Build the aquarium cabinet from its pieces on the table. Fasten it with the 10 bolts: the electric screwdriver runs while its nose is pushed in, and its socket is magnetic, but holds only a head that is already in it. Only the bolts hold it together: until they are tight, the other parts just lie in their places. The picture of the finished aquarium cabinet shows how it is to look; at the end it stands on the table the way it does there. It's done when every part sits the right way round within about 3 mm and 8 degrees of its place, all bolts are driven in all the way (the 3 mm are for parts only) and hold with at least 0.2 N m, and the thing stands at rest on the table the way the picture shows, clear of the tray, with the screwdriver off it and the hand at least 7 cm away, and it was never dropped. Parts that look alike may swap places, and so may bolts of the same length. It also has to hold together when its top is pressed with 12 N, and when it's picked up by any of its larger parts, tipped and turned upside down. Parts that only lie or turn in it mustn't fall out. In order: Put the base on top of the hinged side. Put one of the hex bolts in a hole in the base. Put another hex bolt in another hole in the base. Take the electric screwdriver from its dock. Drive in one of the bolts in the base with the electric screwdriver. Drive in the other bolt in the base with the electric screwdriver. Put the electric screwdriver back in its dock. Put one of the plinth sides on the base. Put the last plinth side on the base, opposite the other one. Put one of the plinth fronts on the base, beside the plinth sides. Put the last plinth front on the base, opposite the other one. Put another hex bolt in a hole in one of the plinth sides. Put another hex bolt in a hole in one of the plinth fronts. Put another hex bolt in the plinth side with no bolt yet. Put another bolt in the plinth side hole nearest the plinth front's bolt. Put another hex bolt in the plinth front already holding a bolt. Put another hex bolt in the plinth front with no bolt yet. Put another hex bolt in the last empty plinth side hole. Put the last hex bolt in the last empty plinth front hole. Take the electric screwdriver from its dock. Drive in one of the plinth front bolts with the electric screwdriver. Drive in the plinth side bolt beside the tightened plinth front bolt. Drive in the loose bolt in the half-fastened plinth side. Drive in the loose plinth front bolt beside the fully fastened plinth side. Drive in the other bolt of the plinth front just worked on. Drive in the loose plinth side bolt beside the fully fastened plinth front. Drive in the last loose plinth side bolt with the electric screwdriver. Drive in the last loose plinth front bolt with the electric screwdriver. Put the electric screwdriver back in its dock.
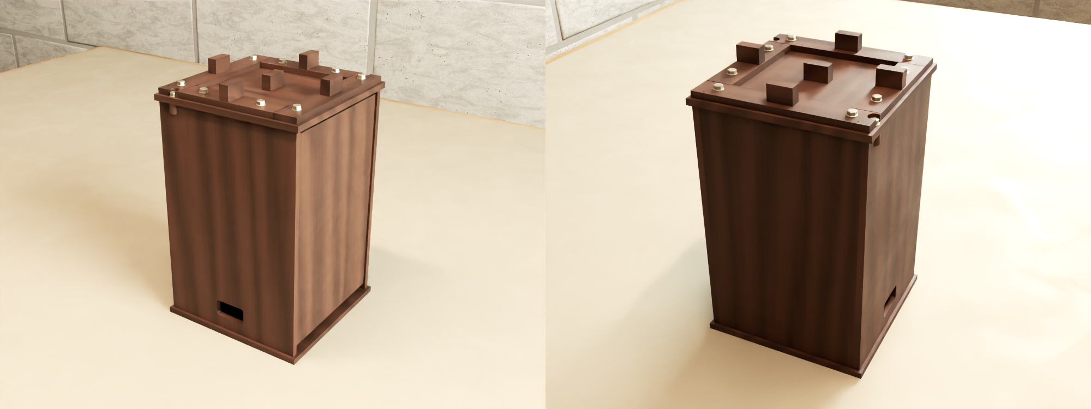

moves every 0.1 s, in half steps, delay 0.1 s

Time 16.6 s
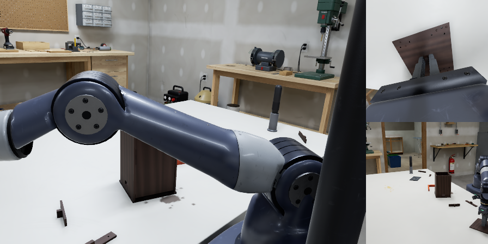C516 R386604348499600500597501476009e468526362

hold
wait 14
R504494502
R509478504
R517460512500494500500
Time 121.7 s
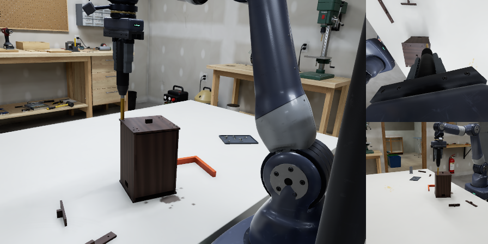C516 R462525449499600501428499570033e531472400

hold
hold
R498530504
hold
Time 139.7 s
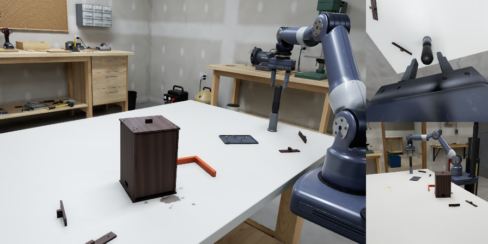C516 R615551600500600500429500570052e624488516

R498462425500538500470
R501484415500546500500
R501506415500552500500
R500522421500554500500
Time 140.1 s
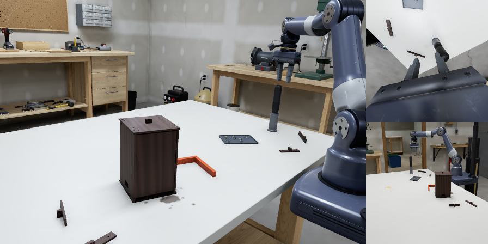C516 R615545584500600500453500588037e625478503

R499530428500554500500
R501536435500554500500
R502542442498556499500
R501544448498556499500
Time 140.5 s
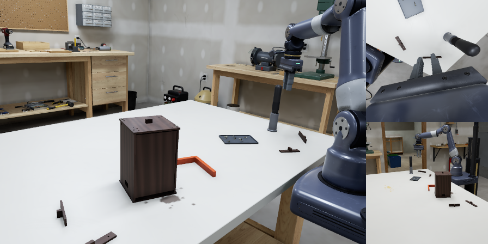C516 R615552569500600501492499600022e626471489

R500548450500556500500
R500548452500556500500
R501550452500558500500
R501552454500556500500
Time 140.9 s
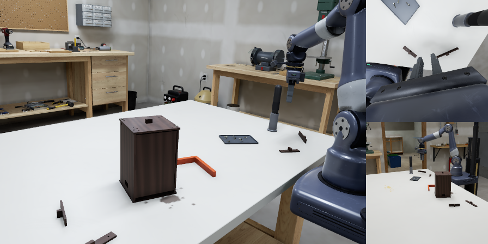C516 R615563558500600500534499594022e627469483

R501554454500556500500
R500552456500556500500
R499554453499556502500
R500560450499556502500
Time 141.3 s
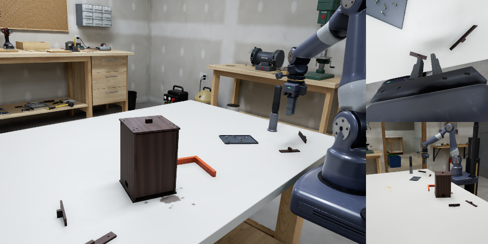C516 R615574549501600501570499572022e627468480

R502562451500554500500
R501566452500550500500
R500566456500546500500
R499560462500540500500
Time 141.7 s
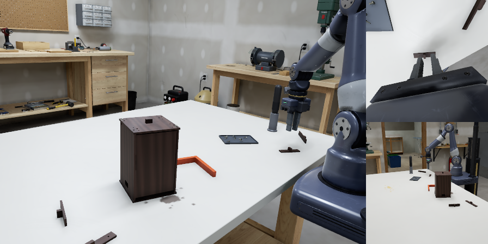C516 R615589538500600500592500540022e626469480

R500548471500528500500
R500538480500514500500
R500524489500506500500
R500510496
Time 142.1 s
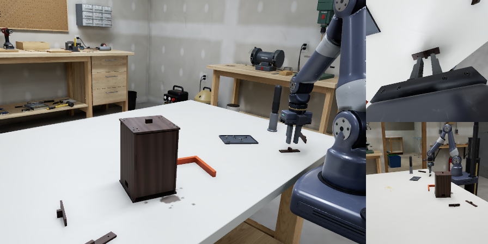C516 R615599533501600500597499523022e625470485

hold
hold
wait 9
R497504501
R496512500499498502500
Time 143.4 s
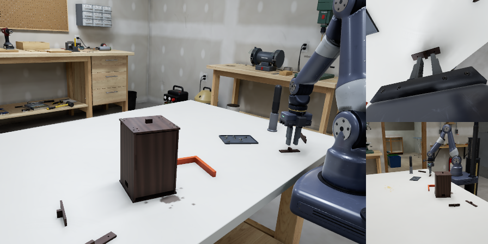C516 R615599532501600500597499522022e624470486

R496518500
R497522501
R498520499
R500516500500500500478
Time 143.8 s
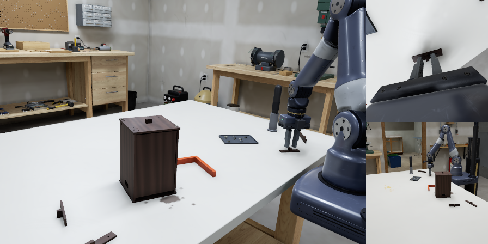C516 R614603533500600500597500523022e623472490

R500508500
hold
hold
hold
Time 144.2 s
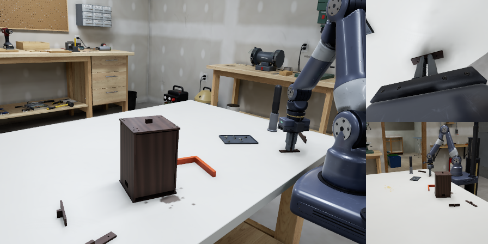C516 R613605533500600500597500523007e623473492

hold
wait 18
R497490497
R492474494500498500500
R473462482500492500500
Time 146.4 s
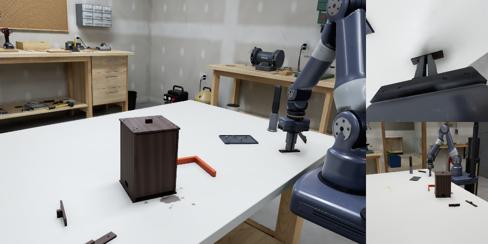C516 R613604532500600500597500523006e623472491

R453458468500484500500
R434458456498476499500
R423458451497472501500
R419460446499470502500
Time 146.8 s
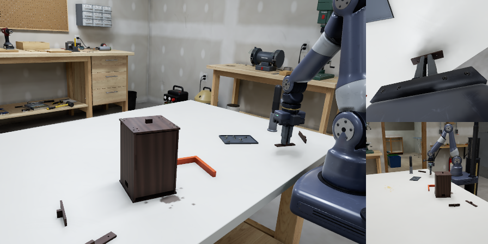C516 R604596526501600500594499534006e622469480

R418462444499468502500
R418464444497464501500
R416466447497464501500
R417466446499462502500
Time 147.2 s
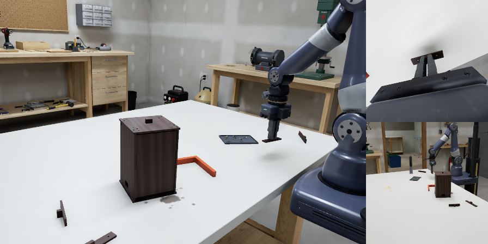C516 R586588515501600500583499555006e621467470

R419466446499460502500
R421466447499460502500
R420466449497460501500
R422466448497460501500
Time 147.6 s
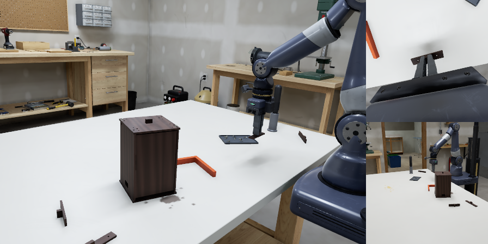C516 R569580503501600500564499577006e620466465

R422466448499460502500
R421466447499458502500
R421468447497458501500
R422468448498460499500
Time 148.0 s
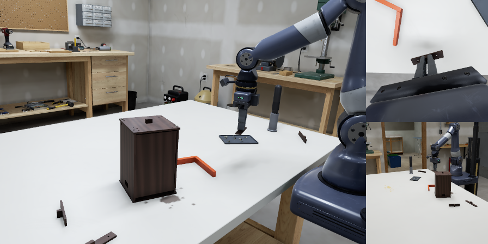C516 R552573492501600500538500593006e616467464

R420464445500458500500
R422464448499460502500
R423466451497462501500
R424468449497462501500
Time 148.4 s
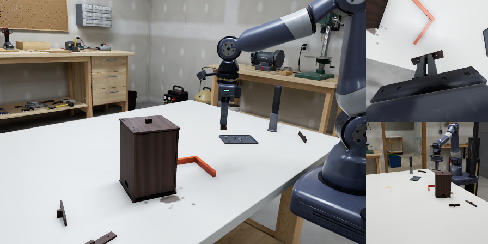C516 R534565480501600500508500600006e608469463

R423468446499464502500
R421468445499464502500
R420470445500466500500
R419470446500468500500
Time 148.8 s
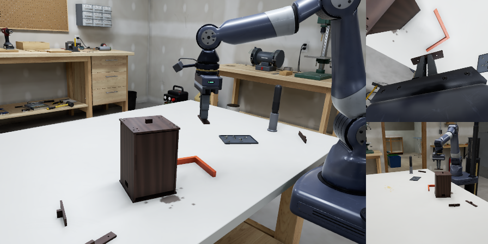C516 R517558468501600500480500598006e596472461

R418470448499470502500
R427476452499476502500
R440484458499482502500
R457496470499488502500
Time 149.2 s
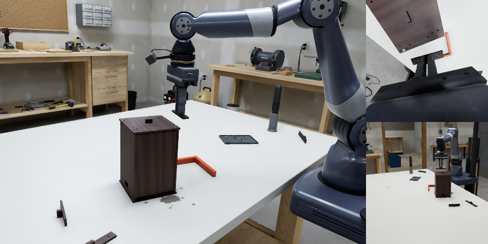C516 R500552457501600500459500591006e583479457

R472508483500494500500
R486510492
R497504497499498502500
hold
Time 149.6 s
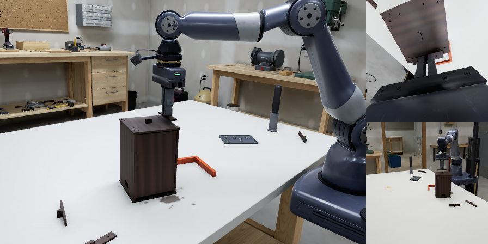C516 R492553452501600500454500589006e576484455

hold
hold
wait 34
R502502501
R500508500
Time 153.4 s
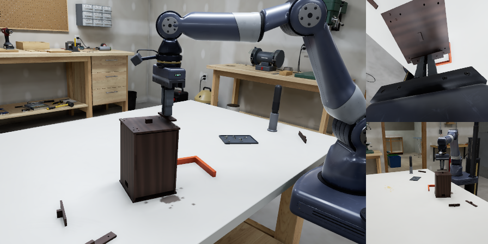C516 R492553452500600500453500588006e576484455

R501510498
R501506498
R502502501
R502502501
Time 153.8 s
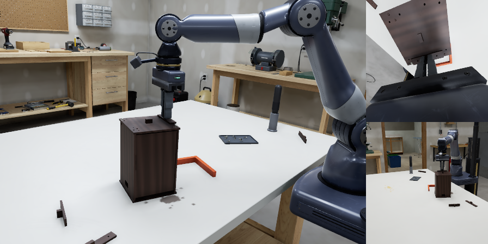C516 R492555452501600500453500588006e576484455

R502504501
hold
R502502501
R502502501
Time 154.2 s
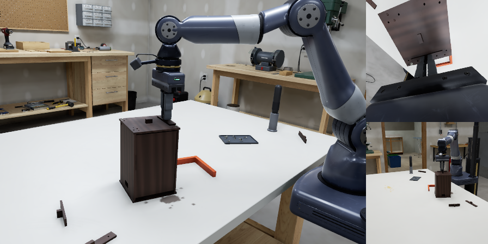C516 R492556452500600500453500588006e576484455

hold
hold
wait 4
R502502501500502500514
R502502501500502500509
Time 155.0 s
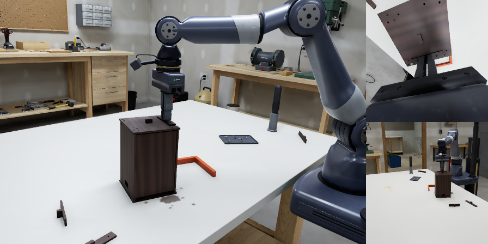C516 R492556452500600500453500588006e575484455

R502500501500500500500
hold
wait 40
R502496501
R502488501
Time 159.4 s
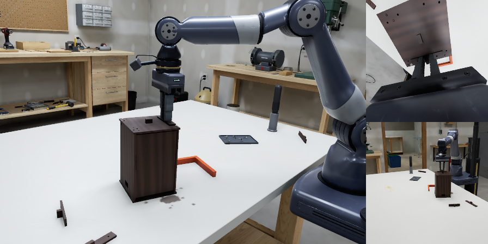C516 R492557452500600500454500589015e575484455

R502478501
R503470499
R504468500
R502470501
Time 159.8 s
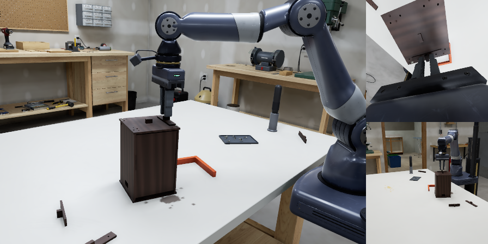C516 R492553452500600500454500589015e576484455

R502476501
R502480501
R502484501
hold
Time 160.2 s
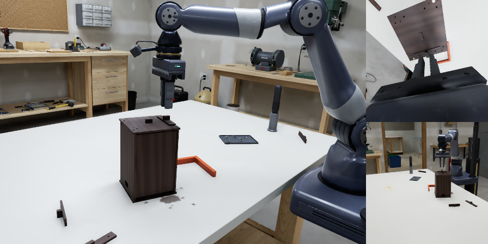C516 R492548452500600500454500589015e576484455

hold
hold
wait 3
B500505500
B500513500
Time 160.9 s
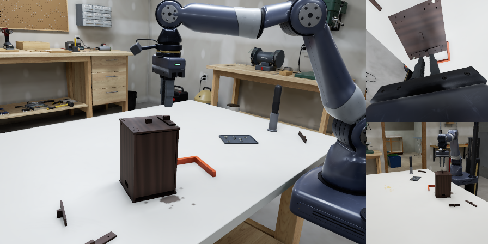C516 R492547452500600500454500589015e576484455

B500522500
B500531500
B500539500
B500547500
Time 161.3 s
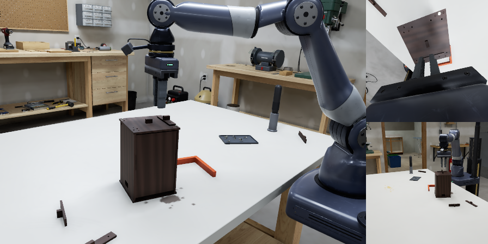C516 R486547446500600500454500589015e570484449

B500552500
B500558500
B499562501
B499567501
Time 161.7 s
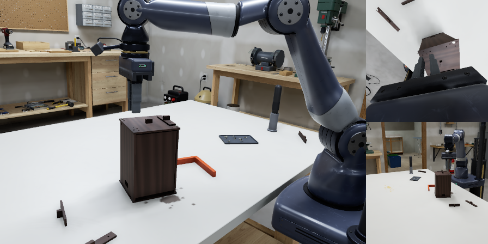C516 R471547430500600500454500589015e555484433

B500570500
B500570500
B500569500
B499569500
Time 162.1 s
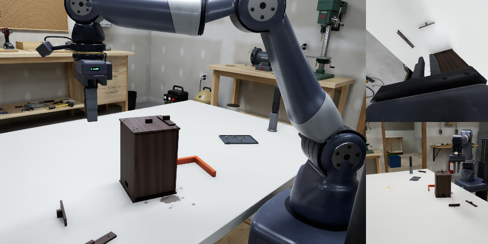C516 R450547407501600500454500589015e535484411

B499567500
B500564500
B500560501
B500556501
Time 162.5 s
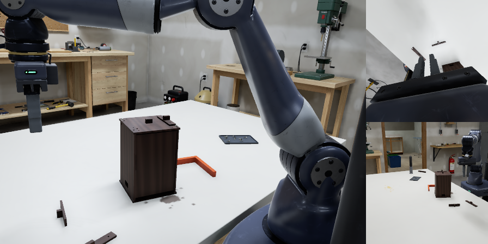C516 R431547386500600500454500589015e515484390

B500550500
B500542500
B500535500
B500527500
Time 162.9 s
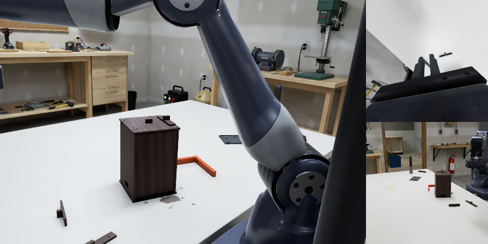C516 R416547370500600500454500589015e500484374

B500518500
B500510500
hold
hold
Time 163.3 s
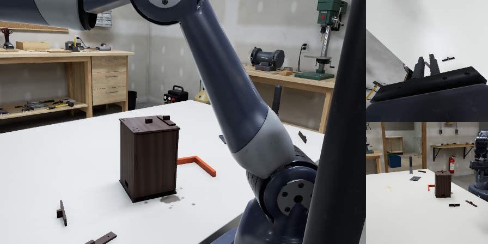C516 R410547364500600500454500589015e494483367

hold
hold
hold
hold
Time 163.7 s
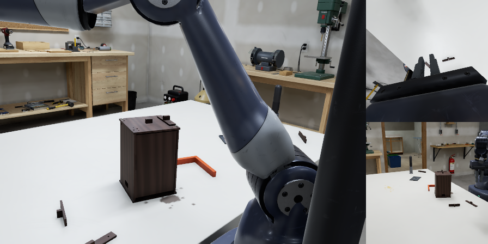C516 R410547364500600500454500589015e494484367

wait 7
R506504507500500500510
R512516518502500496500
R516534533504500491500
R521552546509500484500
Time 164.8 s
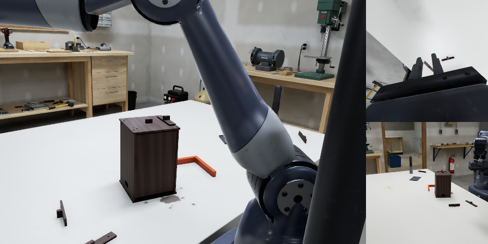C516 R411549366502600501454500589025e494483368

R527566558512500477500
R530572561516500470500
R530574561519500467500
R529572559520500465500
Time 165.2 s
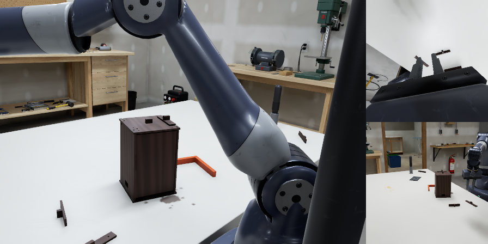C516 R416564379521597511454500589025e488488370

R531572558518500464500
R532574560518500464500
R532572560519498467500
R532574560519498467500
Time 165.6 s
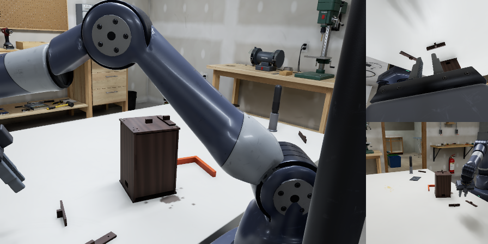C516 R423580392546586523454501589025e477500373

R531568553517500472500
R530562546512500479500
R524548535508500486500
R518536523505500493500
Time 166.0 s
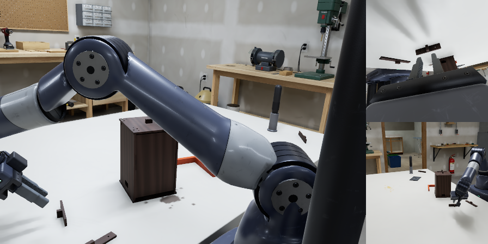C516 R429595402561573532454500589025e469513377

R511522514
R505508504500500500500
hold
hold
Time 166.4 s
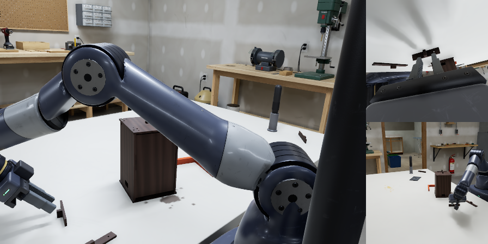C516 R430599405563571533454500589025e467516378

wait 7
R504500500
R507506499
R510514498
R512518499500498500500
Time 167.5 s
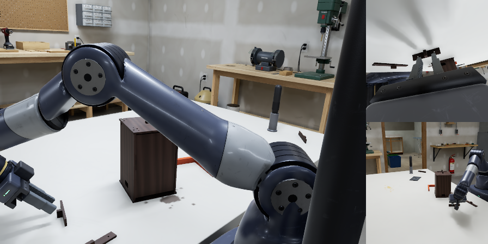C516 R431600405563571533454500589025e467516378

R513520501
R512518503
R509512504500500500474
R505506502
